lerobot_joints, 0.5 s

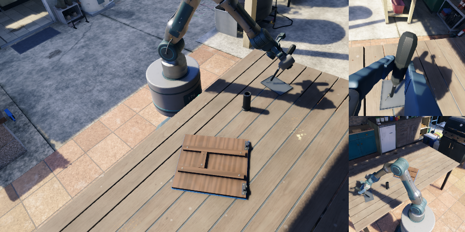R joints -22 24 114 83 27 67, 564 340 908, 33 63 -70, 88 -47 0, 29. Torso joints 58. Base. Camera 1053 -800 1770, -57 40 -72, 69 71 -15
{"j1.pos": -22.4, "j2.pos": 24.4, "j3.pos": 113.7, "j4.pos": 83.0, "j5.pos": 27.0, "j6.pos": 67.4, "grip.pos": 32, "t1.pos": 57.7, "forward.pos": 0.0, "left.pos": 0.0, "turn_left.pos": 0.0}

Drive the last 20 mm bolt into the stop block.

{"j1.pos": -28.3, "j2.pos": 29.6, "j3.pos": 101.8, "j4.pos": 35.4, "j5.pos": 20.0, "j6.pos": 128.4, "grip.pos": 0, "t1.pos": 57.7, "forward.pos": 0.0, "left.pos": 0.0, "turn_left.pos": 0.0}
